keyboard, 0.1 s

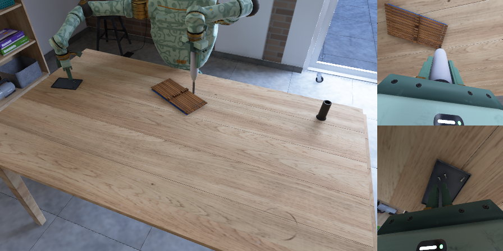R -664 908 1377, 0 100 1, 46 1 -89, 9. L 30 674 1138, 0 100 1, 72 1 -69, 36. Base. Camera 948, 0 68 73, 100 -1 0

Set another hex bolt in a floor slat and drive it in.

R> f2 q1 L> x10
